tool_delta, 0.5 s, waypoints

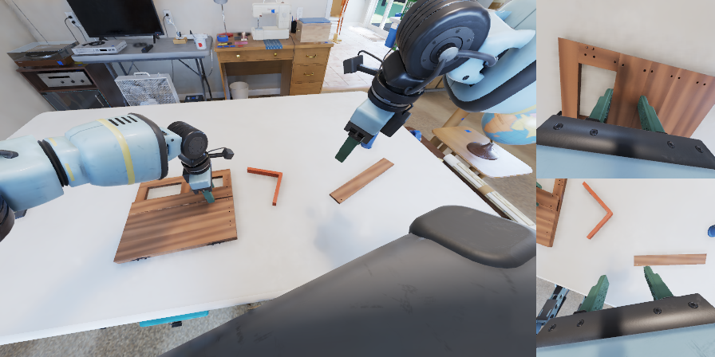R 180 256 305, -8 98 19, 69 -8 72, 62. L -184 466 333, 2 100 0, 21 0 -98, 44. Base. Head -22 50. Camera 1259, 0 77 64, 100 0 0

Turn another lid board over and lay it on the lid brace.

R500500500 L501501500500499500515 B500500500
